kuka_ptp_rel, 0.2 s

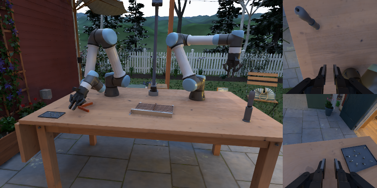R joints -26 25 139 209 91 164, 594 -534 71, 63 -32 -71, -25 -95 20, 21. L joints -54 -28 119 91 90 -61, 338 573 290, -1 0 -100, -13 -99 0, 18. Camera 1563 51 470, -95 -11 -28, -11 99 1

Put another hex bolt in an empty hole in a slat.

R: PTP_REL {A1 -5.72, A2 3.07, A3 -1.81, A4 3.92, A5 -4.69, A6 2.34}
